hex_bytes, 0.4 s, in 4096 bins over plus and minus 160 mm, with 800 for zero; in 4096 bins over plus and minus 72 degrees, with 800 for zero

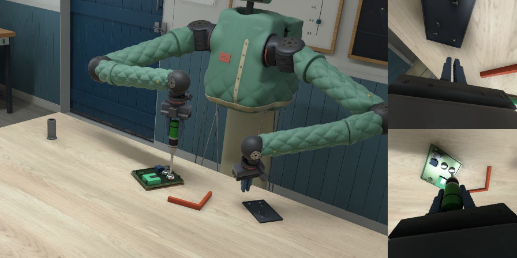R -14 677 1748, 0 100 0, 95 0 -30, 36. L 277 836 1644, 3 95 33, -94 14 -32, 7. Base. Camera 898, 3 35 94, 100 -9 0

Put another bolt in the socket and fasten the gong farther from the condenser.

800800800800800800C438706DB82B85687DB0AEC8800800800
